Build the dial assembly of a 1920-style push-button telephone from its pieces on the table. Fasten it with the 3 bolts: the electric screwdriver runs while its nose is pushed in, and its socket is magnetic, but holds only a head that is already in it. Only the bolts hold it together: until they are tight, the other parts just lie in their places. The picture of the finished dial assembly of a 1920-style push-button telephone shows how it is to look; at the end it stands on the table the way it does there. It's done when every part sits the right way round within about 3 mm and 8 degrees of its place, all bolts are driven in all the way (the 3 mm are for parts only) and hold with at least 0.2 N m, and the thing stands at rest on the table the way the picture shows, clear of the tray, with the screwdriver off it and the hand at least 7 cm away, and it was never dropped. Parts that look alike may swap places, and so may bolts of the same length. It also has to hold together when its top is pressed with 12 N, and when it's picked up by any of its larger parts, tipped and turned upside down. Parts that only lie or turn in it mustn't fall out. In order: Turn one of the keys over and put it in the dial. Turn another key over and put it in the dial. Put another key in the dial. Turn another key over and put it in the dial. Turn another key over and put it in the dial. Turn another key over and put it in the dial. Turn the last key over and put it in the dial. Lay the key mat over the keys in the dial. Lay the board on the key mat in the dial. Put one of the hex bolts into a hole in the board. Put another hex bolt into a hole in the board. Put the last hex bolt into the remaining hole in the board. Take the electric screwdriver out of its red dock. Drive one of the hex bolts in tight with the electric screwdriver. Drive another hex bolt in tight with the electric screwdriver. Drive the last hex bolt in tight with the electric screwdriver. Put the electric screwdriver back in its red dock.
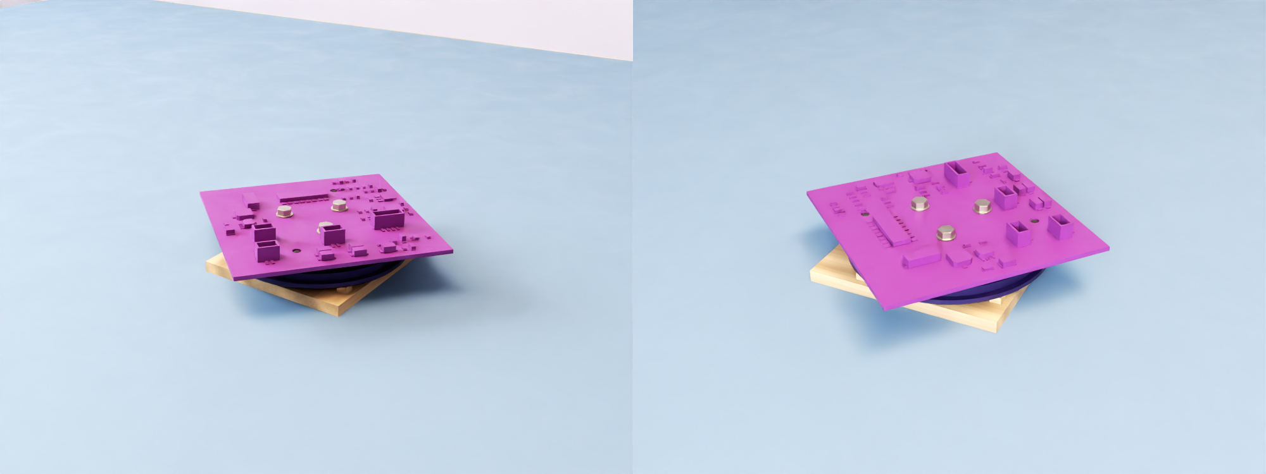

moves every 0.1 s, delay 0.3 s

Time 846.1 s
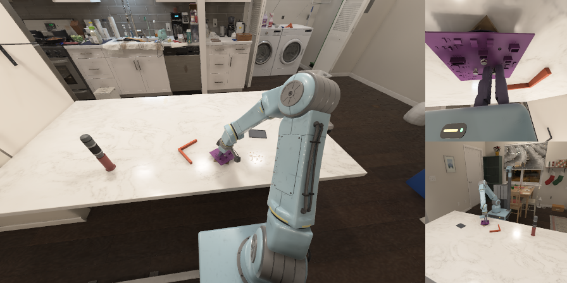C544 R511653376472595516439496421008e558542326

hold
hold
hold
hold
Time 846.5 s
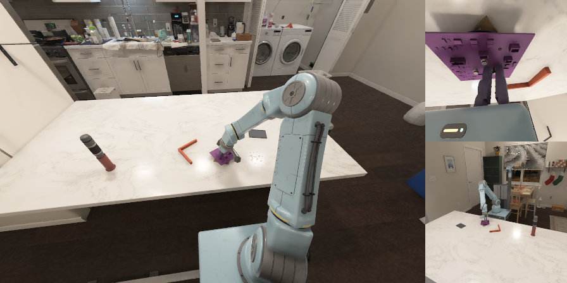C544 R511653376473595516439496420008e558542326

hold
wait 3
R500500500501500500514
R500500500501500500505
hold
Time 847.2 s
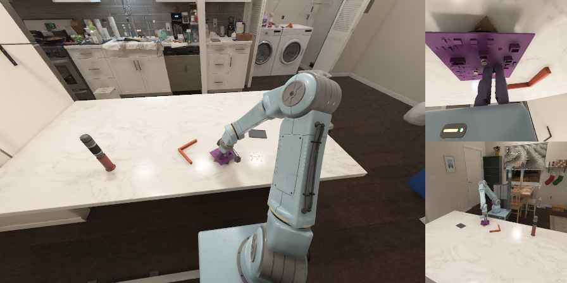C544 R511653376473595516440496420008e558542326

hold
R499498500
R499494500
R499489499
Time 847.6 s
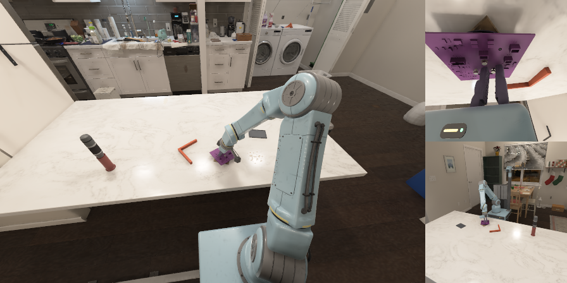C544 R511653376473595517440496420013e557542326

R500486499
R501487500
hold
R500499500
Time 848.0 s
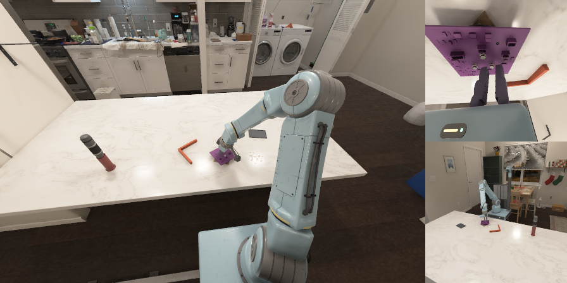C544 R510649375473595517440497420013e558540323

hold
hold
hold
hold
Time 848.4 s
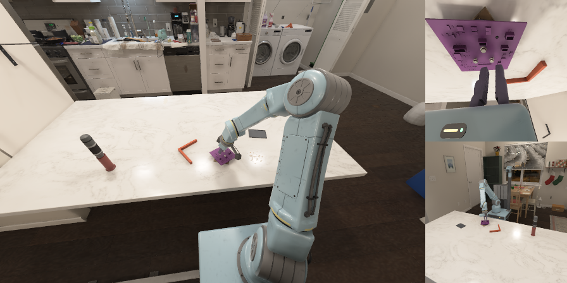C544 R511647375473595516440496420013e558539322

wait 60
R500498500
R500494500e501495501
R500489500e501489502
R500483500e500483502
R500478500e500478501
R500474500e500474501
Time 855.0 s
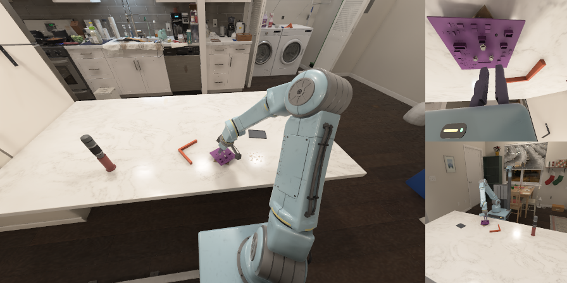C544 R511647375473595516440496420013e559540322

R500471500e500470501
R500467500e500466503
R500466500e500462505
R500466500e500459509
